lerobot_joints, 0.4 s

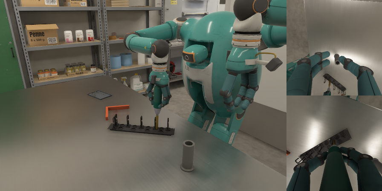R joints 90 24 -72 95 79 -92 -21, 401 49 901, 4 -2 -100, -34 94 -3, 27, tips 0 -22 145, 12 21 146, -12 21 146. L joints 69 93 -47 100 -80 97 26, 424 433 1041, 0 0 -100, 100 0 0, 22, tips 0 20 145, 12 -19 147, -12 -18 146. Torso joints 474. Base. Camera 883 732 1259, -48 -80 -36, -85 52 -2
{"right_j1.pos": 89.6, "right_j2.pos": 23.8, "right_j3.pos": -71.7, "right_j4.pos": 95.5, "right_j5.pos": 78.7, "right_j6.pos": -91.8, "right_j7.pos": -21.3, "right_grip.pos": 21, "right_thumb_x.pos": 0.0, "right_thumb_y.pos": -22.5, "right_thumb_z.pos": 144.8, "right_index_x.pos": 11.5, "right_index_y.pos": 21.1, "right_index_z.pos": 146.0, "right_middle_x.pos": -11.5, "right_middle_y.pos": 21.2, "right_middle_z.pos": 146.2, "left_j1.pos": 69.3, "left_j2.pos": 93.1, "left_j3.pos": -46.9, "left_j4.pos": 99.6, "left_j5.pos": -79.5, "left_j6.pos": 96.6, "left_j7.pos": 26.2, "left_grip.pos": 17, "left_thumb_x.pos": 0.0, "left_thumb_y.pos": 20.3, "left_thumb_z.pos": 145.0, "left_index_x.pos": 11.5, "left_index_y.pos": -18.8, "left_index_z.pos": 146.6, "left_middle_x.pos": -11.5, "left_middle_y.pos": -18.4, "left_middle_z.pos": 146.2, "t1.pos": 473.8, "forward.pos": 0.0, "left.pos": 0.0, "turn_left.pos": 0.0}

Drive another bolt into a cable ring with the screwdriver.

{"right_j1.pos": 90.4, "right_j2.pos": 23.3, "right_j3.pos": -72.1, "right_j4.pos": 96.4, "right_j5.pos": 77.9, "right_j6.pos": -92.4, "right_j7.pos": -19.6, "right_grip.pos": 9, "right_thumb_x.pos": 0.0, "right_thumb_y.pos": 4.7, "right_thumb_z.pos": 132.6, "right_index_x.pos": 11.5, "right_index_y.pos": 0.2, "right_index_z.pos": 138.1, "right_middle_x.pos": -11.5, "right_middle_y.pos": 0.3, "right_middle_z.pos": 137.9, "left_j1.pos": 69.3, "left_j2.pos": 93.2, "left_j3.pos": -46.8, "left_j4.pos": 99.6, "left_j5.pos": -79.5, "left_j6.pos": 96.6, "left_j7.pos": 26.2, "left_grip.pos": 17, "left_thumb_x.pos": 0.0, "left_thumb_y.pos": 19.5, "left_thumb_z.pos": 145.0, "left_index_x.pos": 11.5, "left_index_y.pos": -18.6, "left_index_z.pos": 146.5, "left_middle_x.pos": -11.5, "left_middle_y.pos": -18.5, "left_middle_z.pos": 146.2, "t1.pos": 473.5, "forward.pos": 0.0, "left.pos": 0.1, "turn_left.pos": 0.0}
